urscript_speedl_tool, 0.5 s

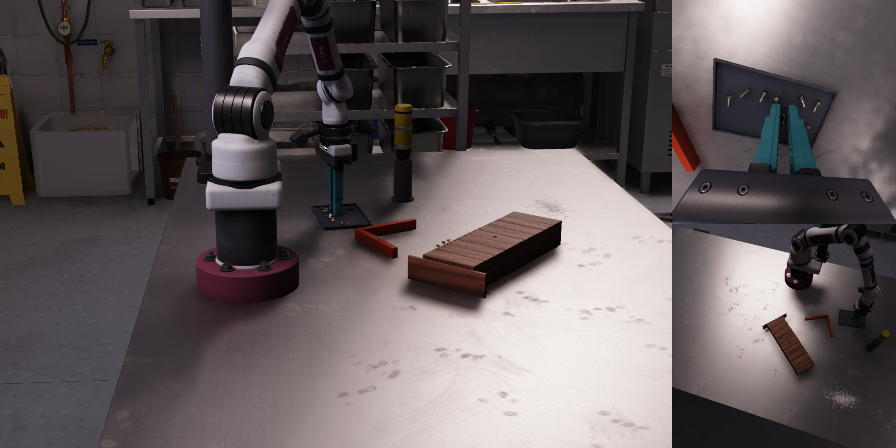R -5 606 2013, 0 100 0, -36 0 93, 9. Camera 621, 0 30 95, 100 1 0

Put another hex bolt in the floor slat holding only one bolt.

speedl(in_tool([-0.004, -0.014, -0.049, 0.01, 0.03, -0.02]), a=5)
rq_move(255)
